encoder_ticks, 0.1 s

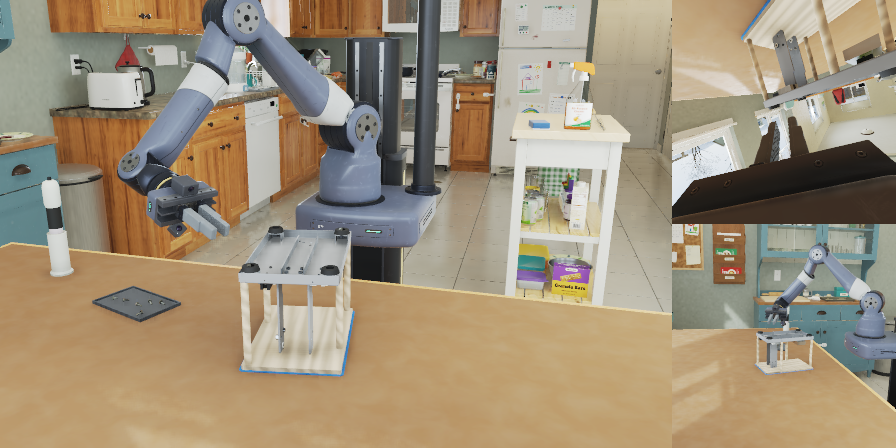R joints 34 57 81 72 83 42, 559 -82 196, 40 86 -30, -91 42 0, 15. Torso joints 512. Base. Camera 1422 394 484, -92 -29 -28, -30 95 0
2436,2693,2972,2867,2990,2527,15,512,0,0,2048

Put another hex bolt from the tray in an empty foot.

2492,2609,3085,2863,2846,2538,15,512,0,0,2048
